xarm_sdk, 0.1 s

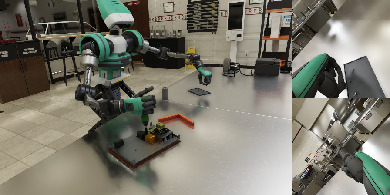R 617 -435 200, 49 87 6, 86 -50 11, 0, tips 66 95 80, 22 43 75, 5 41 74, -12 39 73, -29 45 75. L 604 296 45, 0 -1 -100, -94 35 0, 0, tips 18 -40 103, 19 -53 104, 6 -44 72, -10 -41 64, -21 -39 58. Base. Camera 1034 -1159 484, -51 80 -32, 85 52 -6
right.set_servo_cartesian([616.8, -434.6, 200.3, 62.3, -82.7, 177.8])
right.set_gripper_position(0)
right.move_thumb(65.7, 95.0, 80.1)
right.move_index(21.9, 42.9, 75.1)
right.move_middle(4.8, 40.9, 74.1)
right.move_ring(-11.7, 39.3, 73.0)
right.move_little(-28.7, 44.7, 74.7)
left.set_servo_cartesian([603.9, 296.2, 44.6, 180.0, -0.4, -110.6])
left.set_gripper_position(0)
left.move_thumb(18.2, -40.3, 103.1)
left.move_index(19.5, -52.6, 104.4)
left.move_middle(6.5, -43.7, 71.6)
left.move_ring(-10.1, -40.5, 63.8)
left.move_little(-21.3, -39.1, 57.5)
base.move(0.0, 0.0, 0.0)

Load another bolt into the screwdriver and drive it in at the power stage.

right.set_servo_cartesian([616.6, -434.7, 200.2, 62.4, -82.9, 177.7])
right.move_thumb(64.5, 95.2, 80.4)
right.move_index(22.2, 44.1, 71.9)
right.move_middle(4.8, 42.2, 70.5)
right.move_ring(-11.6, 40.7, 70.6)
right.move_little(-28.8, 44.8, 74.0)
left.set_servo_cartesian([610.8, 286.3, 33.6, 180.1, -0.1, -105.9])
left.move_thumb(19.2, -52.2, 97.5)
left.move_index(21.3, -42.8, 99.2)
left.move_middle(6.5, -43.6, 68.7)
left.move_ring(-10.1, -40.5, 60.9)
left.move_little(-20.2, -39.1, 55.7)
base.move(0.0, -0.2, 0.0)
